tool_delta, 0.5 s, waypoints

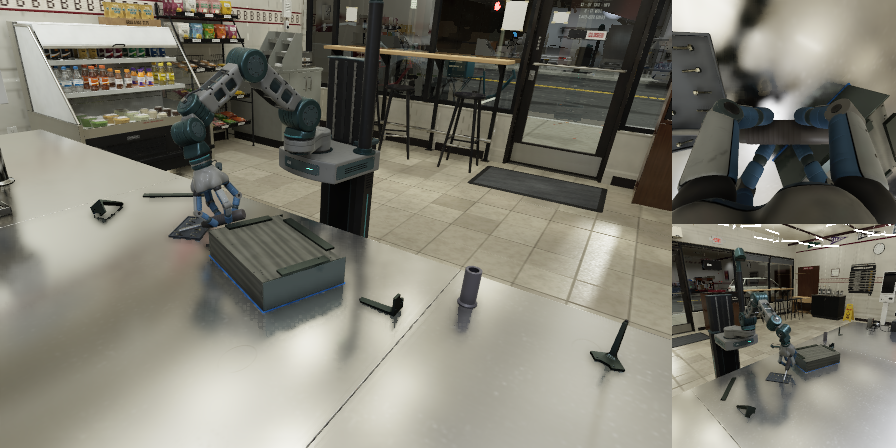R -303 534 1186, 34 94 -8, 57 -27 -77, 43, tips 0 -31 155, 31 0 155, 0 30 155, -31 0 155. Base. Camera 1358, 2 41 91, 100 -5 0

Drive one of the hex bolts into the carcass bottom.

R499500500490491499485t500518493i466501481m501466480r531501484
